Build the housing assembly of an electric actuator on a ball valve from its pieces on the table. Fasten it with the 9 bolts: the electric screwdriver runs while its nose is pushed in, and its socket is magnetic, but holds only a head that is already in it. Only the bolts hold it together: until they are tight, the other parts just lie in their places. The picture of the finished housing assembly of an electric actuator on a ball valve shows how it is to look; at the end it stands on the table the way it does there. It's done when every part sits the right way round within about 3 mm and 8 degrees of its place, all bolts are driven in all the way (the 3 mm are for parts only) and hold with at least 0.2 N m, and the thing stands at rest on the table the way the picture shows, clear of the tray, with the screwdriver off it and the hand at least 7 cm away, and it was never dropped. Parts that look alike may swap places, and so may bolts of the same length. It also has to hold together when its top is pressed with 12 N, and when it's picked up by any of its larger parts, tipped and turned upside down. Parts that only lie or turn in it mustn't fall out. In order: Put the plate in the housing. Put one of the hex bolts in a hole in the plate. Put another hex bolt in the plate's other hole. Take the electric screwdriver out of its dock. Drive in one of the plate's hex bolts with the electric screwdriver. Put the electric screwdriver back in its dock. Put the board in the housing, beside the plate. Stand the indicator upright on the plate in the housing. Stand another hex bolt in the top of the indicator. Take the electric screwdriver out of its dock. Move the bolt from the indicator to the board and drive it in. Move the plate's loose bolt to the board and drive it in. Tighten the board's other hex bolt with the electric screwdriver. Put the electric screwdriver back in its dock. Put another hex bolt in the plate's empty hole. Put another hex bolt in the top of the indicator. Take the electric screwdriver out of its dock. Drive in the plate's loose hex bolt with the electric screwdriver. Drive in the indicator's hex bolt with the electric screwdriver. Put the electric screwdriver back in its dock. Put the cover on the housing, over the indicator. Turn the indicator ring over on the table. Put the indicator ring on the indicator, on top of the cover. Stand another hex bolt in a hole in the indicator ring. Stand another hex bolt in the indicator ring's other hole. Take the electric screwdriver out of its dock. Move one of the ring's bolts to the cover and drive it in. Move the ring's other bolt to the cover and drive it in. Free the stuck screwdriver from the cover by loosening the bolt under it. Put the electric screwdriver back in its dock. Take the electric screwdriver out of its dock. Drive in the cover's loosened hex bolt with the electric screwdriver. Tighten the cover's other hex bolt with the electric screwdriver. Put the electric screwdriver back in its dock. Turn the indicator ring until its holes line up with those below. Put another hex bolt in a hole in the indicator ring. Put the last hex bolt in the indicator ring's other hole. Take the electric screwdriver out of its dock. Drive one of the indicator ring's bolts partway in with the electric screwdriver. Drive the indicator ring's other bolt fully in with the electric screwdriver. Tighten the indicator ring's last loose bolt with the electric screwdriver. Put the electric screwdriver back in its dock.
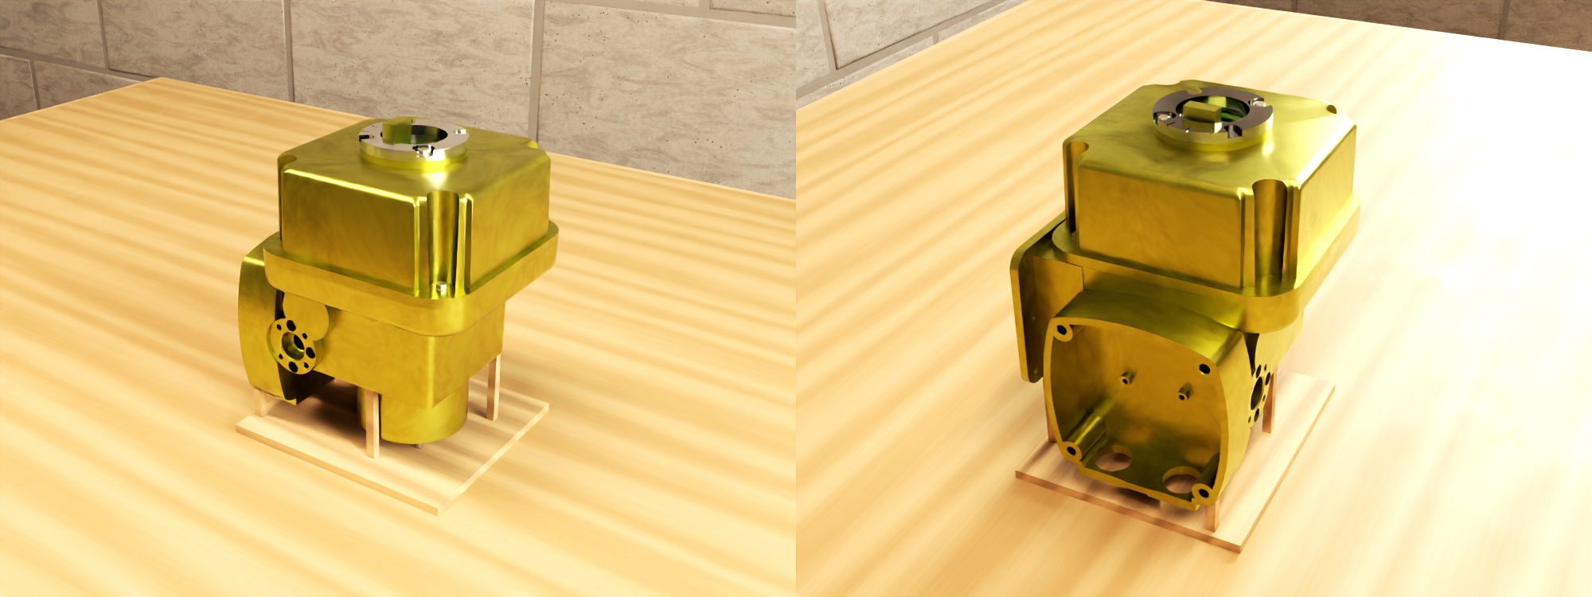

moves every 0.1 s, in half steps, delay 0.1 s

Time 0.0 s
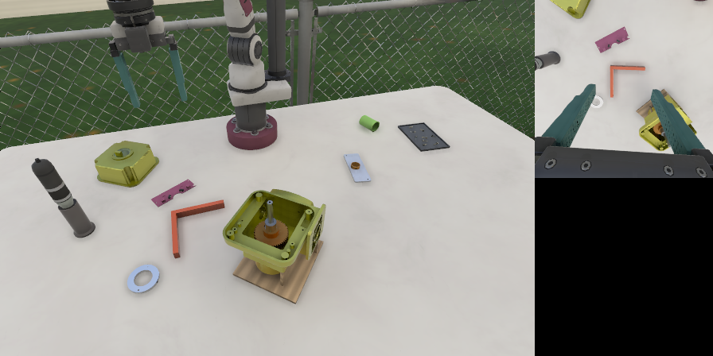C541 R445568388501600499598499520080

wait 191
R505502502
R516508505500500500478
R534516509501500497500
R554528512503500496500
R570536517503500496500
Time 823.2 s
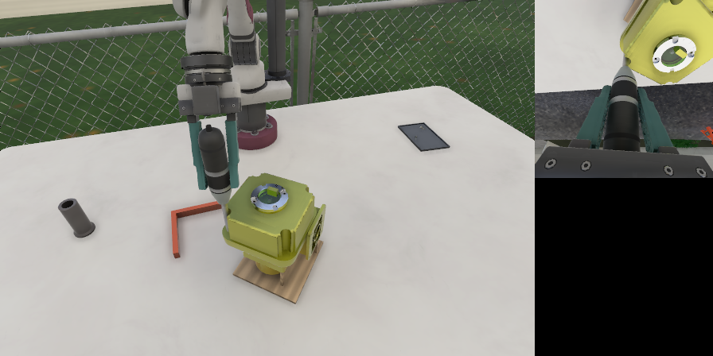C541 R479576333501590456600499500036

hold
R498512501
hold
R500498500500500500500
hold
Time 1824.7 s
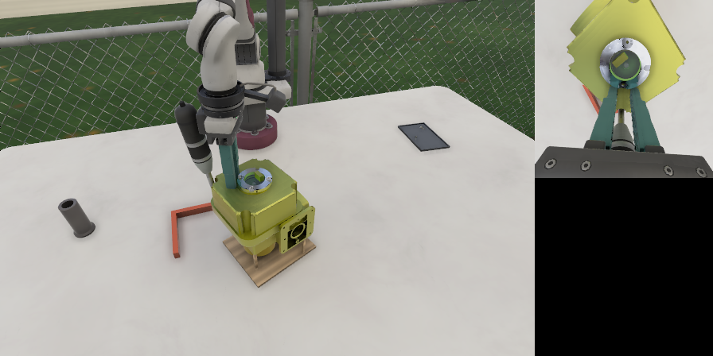C541 R481592354498600500484500401018

hold
hold
R504518500501500493500
R503518501500500491500
hold
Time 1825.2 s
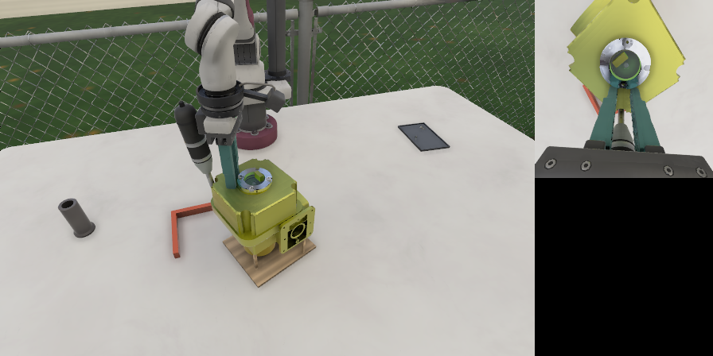C541 R481592354500600500484500401018

R504518500500502491500
hold
R504518500500500491500
hold
hold
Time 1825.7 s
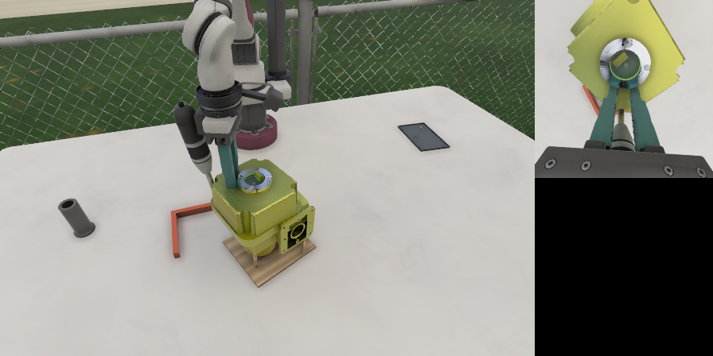C541 R481592354500600500484500401018

hold
hold
hold
hold
hold
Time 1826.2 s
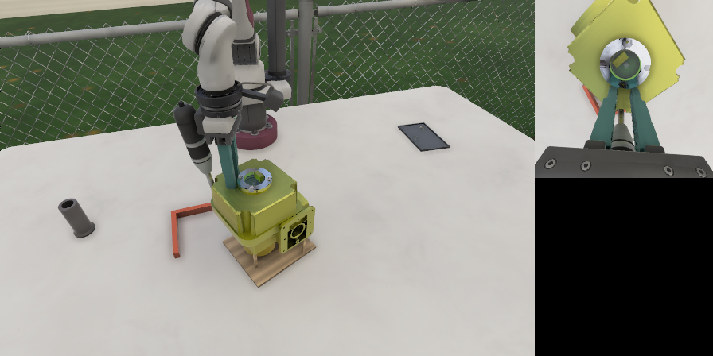C541 R481592354500600500484500401018

hold
hold
hold
hold
hold
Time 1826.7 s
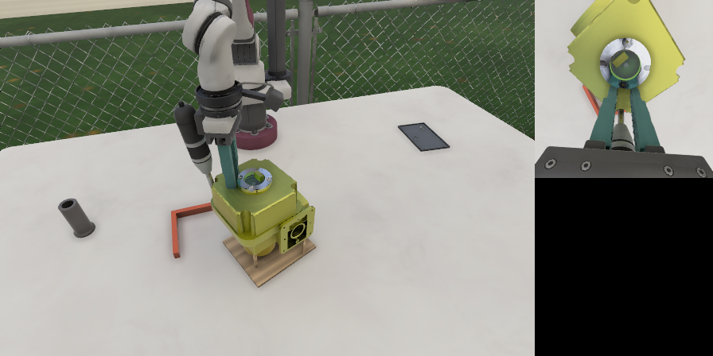C541 R481592354500600500484500401018

hold
hold
hold
R504518500501502488500
hold
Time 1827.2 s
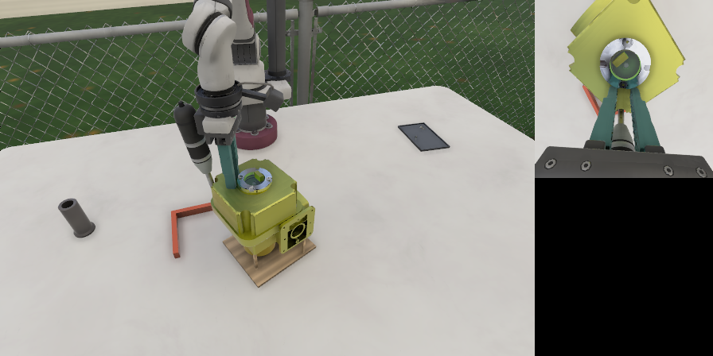C541 R481592354501600500484500401018

R504518500501500488500
R504518500501500488500
R504518500500500487500
hold
hold
